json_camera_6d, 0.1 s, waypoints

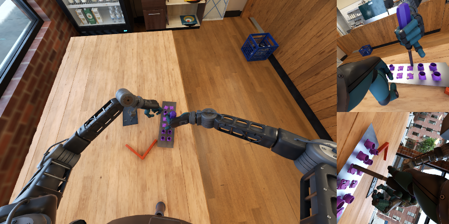R -15 9 624, -67 -49 55, -71 64 -30, 0, tips 65 95 79, 21 30 72, 5 27 64, -12 30 63. L -79 21 699, 11 61 79, -91 38 -17, 3, tips 18 -33 107, 18 -60 108, 6 -43 74, -10 -41 66. Base. Head 7 66. Camera 706, 0 -41 -91
{"right": {"position": [-0.015, 0.009, 0.624], "rotation": [0.208, 0.592, 0.779, -0.711, 0.639, -0.295], "gripper": 0.000, "thumb": [0.065, 0.095, 0.079], "index": [0.021, 0.030, 0.072], "middle": [0.005, 0.027, 0.064], "ring": [-0.012, 0.030, 0.063]}, "left": {"position": [-0.079, 0.021, 0.699], "rotation": [0.408, 0.693, -0.594, -0.907, 0.385, -0.174], "gripper": 0.003, "thumb": [0.018, -0.033, 0.107], "index": [0.018, -0.060, 0.108], "middle": [0.006, -0.043, 0.074], "ring": [-0.010, -0.041, 0.066]}, "base": [0.000, 0.000, 0.000], "head": [0.122, 1.144]}

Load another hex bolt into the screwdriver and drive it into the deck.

{"right": {"position": [-0.015, 0.012, 0.630], "rotation": [0.206, 0.590, 0.781, -0.711, 0.638, -0.295], "gripper": 0.000, "thumb": [0.064, 0.096, 0.079], "index": [0.021, 0.030, 0.067], "middle": [0.005, 0.030, 0.060], "ring": [-0.012, 0.032, 0.059]}, "left": {"position": [-0.080, 0.022, 0.699], "rotation": [0.412, 0.688, -0.597, -0.904, 0.390, -0.174], "gripper": 0.003, "thumb": [0.018, -0.033, 0.107], "index": [0.018, -0.060, 0.108], "middle": [0.006, -0.043, 0.074], "ring": [-0.010, -0.040, 0.066]}, "base": [0.000, 0.000, 0.000], "head": [0.112, 1.144]}
